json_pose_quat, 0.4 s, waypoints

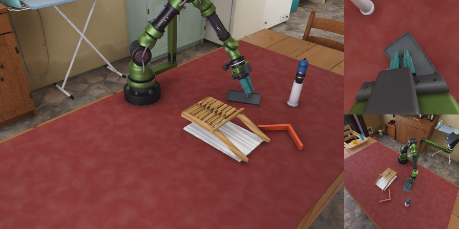R 341 347 40, 56 5 -83, 9 -100 0, 13. Camera 985 -755 771, -59 56 -58, 69 73 1
{"arm": {"position": [0.341, 0.347, 0.040], "rotation": [0.015, -0.955, -0.042, -0.293], "gripper": 0.013}}

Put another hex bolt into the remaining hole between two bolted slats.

{"arm": {"position": [0.342, 0.347, 0.020], "rotation": [0.013, -0.955, -0.035, -0.293]}}
